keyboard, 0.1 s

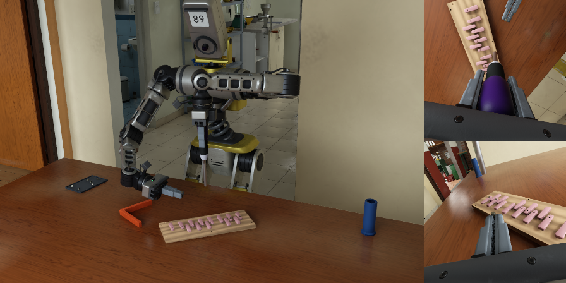R -132 745 1577, 91 18 -38, -39 1 -92, 2. L -40 537 1545, 1 100 0, 20 -1 98, 34. Base. Camera 829, -1 33 94, 100 2 0

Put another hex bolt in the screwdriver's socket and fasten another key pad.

R> r1 w4 k1 l2 z2 L> a17 r2 w9 x10
